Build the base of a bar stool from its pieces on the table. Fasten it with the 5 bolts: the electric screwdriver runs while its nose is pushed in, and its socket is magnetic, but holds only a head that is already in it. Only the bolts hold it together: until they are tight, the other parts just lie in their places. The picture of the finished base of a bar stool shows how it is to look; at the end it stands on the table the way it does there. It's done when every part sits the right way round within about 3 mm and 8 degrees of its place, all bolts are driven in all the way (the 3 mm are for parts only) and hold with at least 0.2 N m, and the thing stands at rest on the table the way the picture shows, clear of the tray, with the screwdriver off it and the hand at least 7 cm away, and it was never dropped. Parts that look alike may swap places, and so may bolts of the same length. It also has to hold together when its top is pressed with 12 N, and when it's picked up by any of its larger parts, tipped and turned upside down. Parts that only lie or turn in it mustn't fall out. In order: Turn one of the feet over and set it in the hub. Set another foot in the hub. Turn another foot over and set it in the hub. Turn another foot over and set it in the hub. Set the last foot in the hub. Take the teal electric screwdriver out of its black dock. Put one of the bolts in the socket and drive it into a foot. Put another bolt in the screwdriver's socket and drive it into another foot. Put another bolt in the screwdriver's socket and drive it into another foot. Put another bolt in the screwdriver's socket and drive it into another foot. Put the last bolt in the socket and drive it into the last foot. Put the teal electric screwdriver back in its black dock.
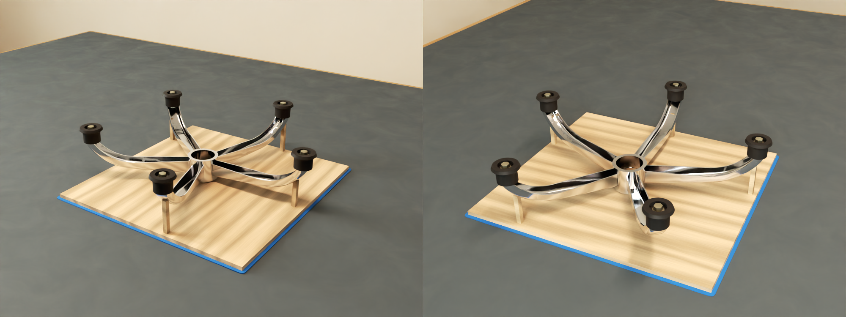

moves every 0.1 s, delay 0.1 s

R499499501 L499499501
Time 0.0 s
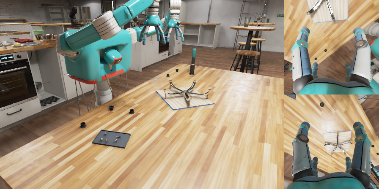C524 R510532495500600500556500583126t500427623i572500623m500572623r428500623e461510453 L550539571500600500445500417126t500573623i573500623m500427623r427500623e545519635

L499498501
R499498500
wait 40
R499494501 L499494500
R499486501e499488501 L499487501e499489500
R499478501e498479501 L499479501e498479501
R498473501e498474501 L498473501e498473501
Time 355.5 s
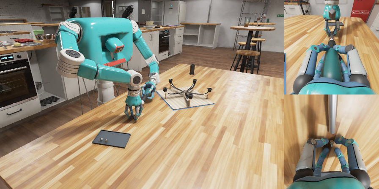C524 R487624457499600500545500411026t500480623i520500623m500520623r481500623e426545429 L503614503469519407429431510024t500516622i515500622m500478622r478500622e517590624

L499497500t498484491i480494488m493533478r532495480
Lt498484491i480494488m493533478r532495480
Lt498484491i479494488m493533478r532495480
Lt498484491i479494488m493533478r532495480
Lt498484491i480494488m493533478r532495480
Lt498484491i480494488m493533478r532495480
Lt498484491i480494488m493533478r532495480
Lt498484491i480494488m493533478r532495480
Lt498484491i480494488m493533478r532495480
Lt498484491i480494488m493533478r532495480
Lt498484491i480494488m493533478r532495480
Lt498484491i480494488m493533478r532495480
Lt498484491i480494488m493533478r532495480
Lt498484491i480494488m493533478r532495480
Lt498484491i480494488m493533478r532495480
Lt498484491i480494488m493533478r532495480
Lt498484491i480494488m493533478r532495480
Lt498484491i480494488m493533478r532495480
Lt498484491i480494488m493533478r532495480
Lt498484491i480494488m493533478r532495480
Lt498484491i480494488m493533478r532495480
Lt498484491i480494488m493533478r532495480
Lt498484491i480494488m493533478r532495480
Lt498484491i480494488m493533478r532495480
Lt498484491i480494488m493533478r532495480
Lt498484491i480494488m493533478r532495480
Lt498484491i480494487m493533478r532495480
Lt498484491i480494487m493533478r532495480
Lt498484491i480494488m493533478r532495480
Lt498485491i480494488m493533478r532495480
Lt498485491i480494488m493533478r532495480
Lt498485491i480494488m493533478r532495480
Lt498484491i480494488m493533478r532495480
Lt498484491i480494488m493533478r532495480
Lt498484491i480494488m493533478r532495480
Lt498485491i480494488m493533478r532495480
Lt498485491i480494488m493533478r532495480
Lt498485491i480494488m493533478r532495480
Lt498484491i480494488m493533478r532495480
Lt498484491i480494488m493533478r532495480
Lt498485491i480494488m493533478r532495480
Lt498485491i480494488m493533478r532495480
Lt498485491i480494488m493533478r532495480
Lt498485491i480494488m493533478r532495480
Lt498485491i480494488m493533478r532495480
Lt498485491i480494488m493533478r532495480
Lt498485491i480494488m493533478r532495480
Lt498485491i480494488m493533478r532495480
Lt498485491i480494488m493533478r532495480
Lt498485492i480494488m493533478r532495480
Lt498485492i480494488m493533478r532495480
Lt498485491i480494488m492533478r532495480
Lt498485491i480494488m492533478r532495480
Lt498485491i480494488m492533478r532495480
Lt498485492i480494488m492533478r532495480
Lt498485492i480494488m492533478r532495480
Lt498485491i480494488m492533477r532495480
Lt498485491i480494488m492533478r532495480
Lt498485491i480494488m492533478r532495480
Lt498485491i480494488m492533477r532495480
Lt498485491i480494488m492533477r532495480
Lt498485491i480494488m492533477r532495480
Lt498485492i480494488m492533478r532495480
Lt498485492i480494488m492533478r532495480
Lt498485491i480494488m492533477r532495480
Lt498485491i480494488m492533477r532495480
Lt498485491i480494488m492533477r532495480
Lt498485491i480494488m492533477r532495480
Lt498485491i480494488m492533477r532495480
Lt498485491i480494488m492533477r532495480
Lt498485491i480494488m492533477r532495480
Lt498485491i480494488m492533477r532495480
L499498500t498485491i480494488m492533477r532495480
L498498497t498485491i480494488m492533477r532495480
L497498494t498485492i480494488m492533478r532495480
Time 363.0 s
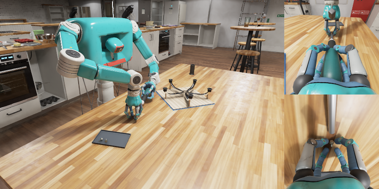C524 R487624457499600500545500411026t500480623i520500623m500520623r481500623e426545429 L503614503469519407429431510025t500516622i515500622m500478622r478500622e517590624

L497499493t498485492i480494488m492533478r532495480
L497499495t498485491i480494488m492533477r532495480
L498498498t498485491i480494488m492533477r532495480
Lt498485491i480494488m492533477r532495480
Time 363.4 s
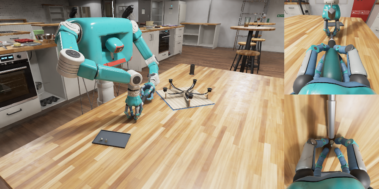C524 R487624457499600500545500411026t500480623i520500623m500520623r481500623e426545429 L502615501469519407429431510025t500516622i515500622m500478622r478500622e517591622

Lt498485491i480494488m492533477r532495480
Lt498485491i480494488m492533477r532495480
Lt498485491i480494488m492533477r532495480
Lt498485491i480494488m492533477r532495480
L499499501t498485491i480494488m492533477r532495480
L499500501t498485491i480494488m492533477r532495480
L499501501t498485491i480494488m492533477r532495480
L500502501t498485491i481494488m492533477r532495480
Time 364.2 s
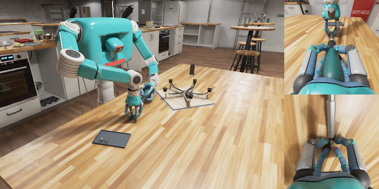C524 R487624457499600500545500411026t500480623i520500623m500520623r481500623e426545429 L502615501469519407429431510025t500516622i515500622m500478622r478500622e516591622

L499502500t498485491i481494488m492533477r532495480
L499502500t498485491i481494488m492533477r532495480
L499503500t498485492i480494489m492533478r532495480
L499504501t498485492i480494489m492533478r532495480
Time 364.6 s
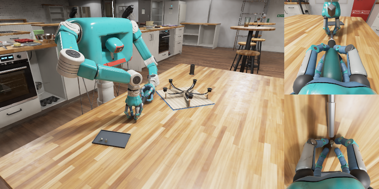C524 R487624457499600500545500411026t500480623i520500623m500520623r481500623e426545429 L502617501469519407429431510025t500516622i515500622m500478622r478500622e514592621

L499496500t498485491i480494488m492533477r532495479
L499495500t498484491i480494488m492533477r533495478
Lt498485492i480494488m492533478r532495480
Lt498485492i480494488m492533478r532495480
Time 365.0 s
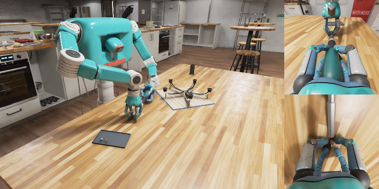C524 R487624457499600500545500411026t500480623i520500623m500520623r481500623e426545429 L501617501469518407429430510025t500516622i515500622m500478622r478500622e514593621

Lt498485492i480494488m492533478r532495480
Lt498485491i480494488m492533477r532495479
Lt498485491i480494488m492533477r532495479
Lt498485491i480494488m492533477r532495479
Lt498485491i480494488m492533477r532495479
Lt498485491i480494488m492533477r532495479
R499498499 Lt498485492i480494488m492533478r532495480
R498498496 Lt498485492i480494488m492533478r532495480
R497498495t500505500i495500500m500494500r505500500 Lt498485491i480494488m492533477r532495479
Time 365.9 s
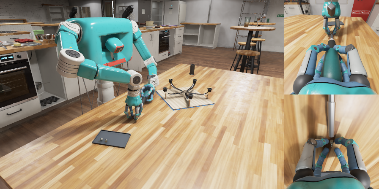C524 R487624457499600499545500411026t500480623i519500623m500520623r481500623e426545429 L501617501469518407429431510025t500516622i515500622m500478622r478500622e514593621

Lt498485491i480494488m492533477r532495479
Rt500505500i494500500r506500500 Lt498485491i480494488m492533477r532495479
Rt500505500i494500500m500494500r506500500 Lt498485492i480494488m492533478r532495480
Rt500502499i497500498m500496498r503500498 Lt498485492i480494488m492533478r532495480
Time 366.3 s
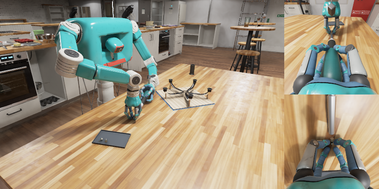C524 R486624456499600500545500411016t500485623i515500624m500515624r485500624e425544428 L501617501469518407429431510025t500516622i515500622m500478622r478500622e514593621

Rt500505498i493500497m500492497r507500497 Lt498485492i480494488m492533478r532495480
Rt500505498i494500497m500493497r506500497 Lt498485491i480494488m492533477r532495479
Ri495500498 Lt498485491i480494488m492533477r532495479
Lt498485491i480494488m492533477r532495479
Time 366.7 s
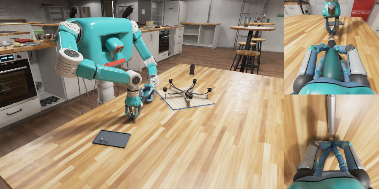C524 R486624456499600500545500411004t500491622i509500621m500508621r491500621e425544429 L501617501469518407429431510025t500516622i515500622m500478622r478500622e514593621

Lt498485492i480494488m492533478r532495480
Lt498485492i480494488m492533478r532495480
Lt498485492i480494488m492533478r532495480
Lt498485491i480494488m492533477r532495479
Lt498485491i480494488m492533477r532495479
Lt498485492i480494488m492533478r532495480
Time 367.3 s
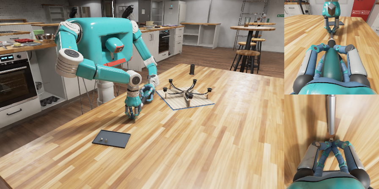C524 R486624456499600500545500411003t500491622i509500621m500508621r492500621e425544429 L501617501469518407429431510025t500516622i515500622m500478622r478500622e514593621

Lt498485492i480494488m492533478r532495480
Lt498485492i480494488m492533478r532495480
Lt498485491i480494488m492533477r532495479
Lt498485491i480494488m492533477r532495479
Lt498485492i480494488m492533478r532495480
Lt498485492i480494488m492533478r532495480
Lt498485492i480494488m492533478r532495480
Lt498485492i480494488m492533478r532495480
Lt498485492i480494488m492533478r532495480
Lt498485491i480494488m492533477r532495479
Lt498485491i480494488m492533477r532495479
Lt498485492i480494488m492533478r532495480
Lt498485492i480494488m492533478r532495480
Lt498485492i480494488m492533478r532495480
Lt498485492i480494488m492533478r532495480
Lt498485492i480494488m492533478r532495480
Lt498485492i480494488m492533478r532495480
Lt498485492i480494488m492533478r532495480
Lt498485492i480494488m492533478r532495480
Lt498485492i480494488m492533478r532495480
Lt498485492i480494488m492533478r532495480
Lt498485492i480494488m492533478r532495480
Lt498485492i480494488m492533478r532495480
Lt498485492i480494488m492533478r532495480
Lt498485492i480494488m492533478r532495480
Lt498485492i480494488m492533478r532495480
Lt498485492i480494488m492533478r532495480
Lt498485492i480494488m492533478r532495480
Lt498485492i480494488m492533478r532495480
Lt498485492i480494488m492533478r532495480
Lt498485492i480494488m492533478r532495480
Lt498485492i480494488m492533478r532495480
Lt498485492i480494488m492533478r532495480
Lt498485492i480494488m492533478r532495480
Lt498485492i480494488m492533478r532495480
Lt498485492i480494488m492533478r532495480
Lt498485492i480494488m492533478r532495480
Lt498485492i480494488m492533478r532495480
Lt498485492i480494488m492533478r532495480
Lt498485492i480494488m492533478r532495480
Lt498485492i480494488m492533478r532495480
Lt498485492i480494488m492533478r532495480
Lt498485492i480494488m492533478r532495480
Lt498485492i480494488m492533478r532495480
Lt498485492i480494488m492533478r532495480
Lt498485492i480494488m492533478r532495480
Lt498485492i480494488m492533478r532495480
Lt498485492i480494488m492533478r532495480
Lt498485492i480494488m492533478r532495480
Lt498485492i480494488m492533478r532495480
Lt498485492i480494488m492533478r532495480
Lt498485492i480494488m492533478r532495480
Lt498485492i480494488m492533478r532495480
Lt498485492i480494488m492533478r532495480
Lt498485492i480494488m492533478r532495480
Lt498485492i480494488m492533478r532495480
L499496498t498485492i480494488m492533478r532495480
L499495496t498485492i480494488m492533478r532495480
L499496497t498485491i480494488m492533477r532495480
Lt498485491i480494488m492533477r532495480
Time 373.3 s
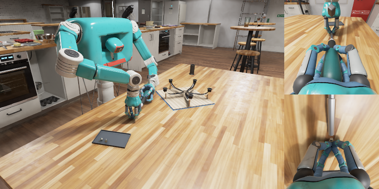C524 R486624456499600500545500411003t500491622i509500621m500508621r492500621e425544429 L501616500469519407429431510025t500516622i515500622m500478622r478500622e515592620

Lt498485491i480494488m492533477r532495480
Lt498485492i480494488m492533478r532495480
Lt498485492i480494488m492533478r532495480
Lt498485492i480494488m492533478r532495480
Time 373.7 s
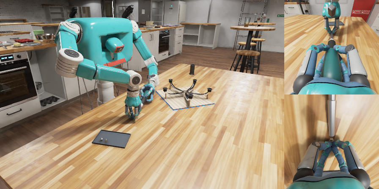C524 R486624456499600500545500411003t500491622i509500621m500508621r492500621e425544429 L501616499469519407429431510025t500516622i515500622m500478622r478500622e515592620

Lt498485491i480494488m492533477r532495480
Lt498485491i480494488m492533477r532495480
Lt498485491i480494488m492533477r532495480
Lt498485492i480494488m492533478r532495480
Lt498485492i480494488m492533478r532495480
Lt498485492i480494488m492533478r532495480
Lt498485491i480494488m492533477r532495480
Lt498485491i480494488m492533477r532495480
Lt498485491i480494488m492533477r532495480
Lt498485492i480494488m492533478r532495480
Lt498485492i480494488m492533477r532495480
Lt498485492i480494488m492533477r532495480
Lt498485492i480494488m492533478r532495480
Lt498485492i480494488m492533478r532495480
Lt498485491i480494488m492533477r532495480
Lt498485491i480494488m492533477r532495480
Lt498485491i480494488m492533477r532495480
Lt498485492i480494488m492533478r532495480
Lt498485492i480494488m492533478r532495480
Lt498485492i480494488m492533477r532495480
Lt498485492i480494488m492533477r532495480
Lt498485491i480494488m492533477r532495480
Lt498485491i480494488m492533477r532495480
Lt498485492i480494488m492533478r532495480
Lt498485492i480494488m492533478r532495480
Lt498485492i480494488m492533477r532495480
Lt498485492i480494488m492533478r532495480
Lt498485491i480494488m492533477r532495480
Lt498485491i480494488m492533477r532495480
Lt498485492i480494488m492533478r532495480
Lt498485492i480494488m492533478r532495480
Lt498485492i480494488m492533478r532495480
Lt498485492i480494488m492533478r532495480
Lt498485492i480494488m492533478r532495480
Lt498485491i480494488m492533477r532495480
Lt498485491i480494488m492533477r532495480
Lt498485492i480494488m492533478r532495480
Lt498485492i480494488m492533478r532495480
Lt498485492i480494488m492533478r532495480
Lt498485492i480494488m492533478r532495480
Lt498485491i480494487m492533477r532495480
Lt498485491i480494487m492533477r532495480
Lt498485491i480494488m492533477r531495480
Lt498485491i480494488m492533477r531495480
Lt498485491i480494488m492533477r531495480
Lt498485492i480494488m492533478r532495480
L499497499t498485492i480494488m492533477r532495480
L498496497t498485491i480494488m492533477r532495480
L497496496t498485491i480494488m492533477r531495480
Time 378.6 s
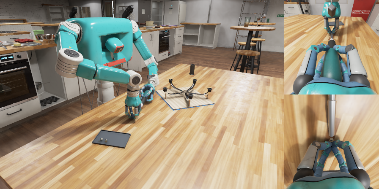C524 R486624456499600500545500411003t500491622i509500621m500508621r492500621e425544429 L501616499469519407429431510025t500516622i515500622m500478622r478500622e515592620

Lt498485491i480494488m492533477r531495480
Lt498485491i480494488m492533477r531495480
L500497501t498485492i480494488m492533477r532495480
Lt498485492i480494488m492533477r532495480
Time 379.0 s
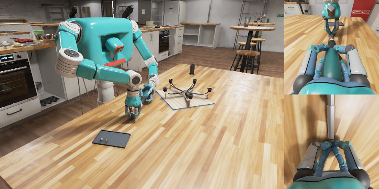C524 R486624456499600500545500411003t500491622i509500621m500508621r492500621e425544429 L501616498469519407429431510025t500516622i515500622m500478622r478500622e516592619

Lt498485491i480494488m492533477r532495480
Lt498485491i480494488m492533477r531495480
Lt498485491i480494488m492533477r531495480
Lt498485491i480494488m492533477r531495480
Lt498485492i480494488m492533477r532495480
Lt498485492i480494488m492533477r532495480
Lt498485491i480494488m492533477r532495480
Lt498485491i480494488m492533477r531495480
Lt498485491i480494488m492533477r531495480
Lt498485491i480494488m492533477r532495480
Lt498485492i480494488m492533477r532495480
Lt498485491i480494488m492533477r532495480
Lt498485491i480494488m492533477r531495480
Lt498485491i480494488m492533477r531495480
Lt498485491i480494488m492533477r532495480
Lt498485492i480494488m492533477r532495480
Lt498485492i480494488m492533477r532495480
Lt498485491i480494488m492533477r531495480
Lt498485491i480494488m492533477r531495480
Lt498485491i480494488m492533477r531495480
Lt498485492i480494488m492533477r532495480
Lt498485492i480494488m492533477r532495480
Lt498485491i480494488m492533477r532495480
Lt498485491i480494488m492533477r531495480
Lt498485491i480494488m492533477r531495480
Lt498485491i480494488m492533477r532495480
Lt498485492i480494488m492533477r532495480
Lt498485492i480494488m492533477r532495480
Lt498485491i480494488m492533477r531495480
Lt498485491i480494488m492533477r531495480
Lt498485491i480494488m492533477r531495480
Lt498485492i480494488m492533477r532495480
Lt498485492i480494488m492533477r532495480
Lt498485491i480494488m492533477r532495480
Lt498485491i480494488m492533477r531495480
Lt498485491i480494488m492533477r531495480
Lt498485491i480494488m492533477r532495480
Lt498485492i480494488m492533477r532495480
Lt498485492i480494488m492533477r532495480
Lt498485491i480494488m492533477r531495480
Lt498485491i480494488m492533477r531495480
Lt498485491i480494488m492533477r532495480
Lt498485492i480494489m492533478r532495480
Lt498485492i480494488m492533477r532495480
Lt498485491i480494488m492533477r532495480
Lt498485491i480494488m492533477r532495480
Lt498485491i480494488m492533477r532495480
Lt498485492i480494488m492533477r532495480
L499498499t498485492i480494488m492533477r532495480
L499498497t498485492i480494488m492533477r532495480
L498498495t498485491i480494488m492533477r532495480
L498498495t498485491i480494488m492533477r532495480
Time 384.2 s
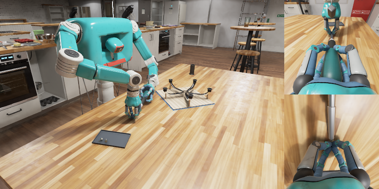C524 R486624456499600500545500411003t500491622i509500621m500508621r492500621e425544429 L501616498469519407429431510025t500516622i515500622m500478622r478500622e516592618

L498499496t498485491i480494488m492533477r532495480
Rr503500499 L498499496t498485491i480494488m492533477r531495480
L497498496t498485492i480494488m492533477r532495480
L497497496t498485491i480494488m492533477r532495479
